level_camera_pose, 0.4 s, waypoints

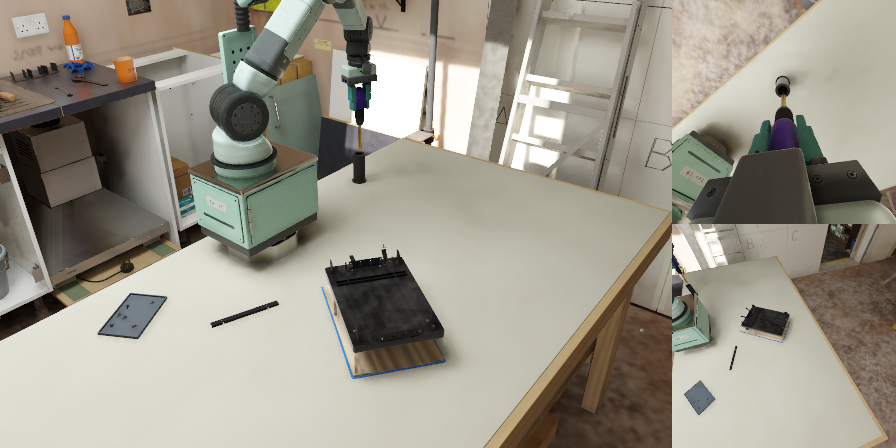R 53 580 1731, 0 100 0, 92 0 40, 34. Camera 838, -2 50 87, 100 3 0
R513645683500600500592500540034

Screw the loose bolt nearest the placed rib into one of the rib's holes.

R528637647499600501598501517024
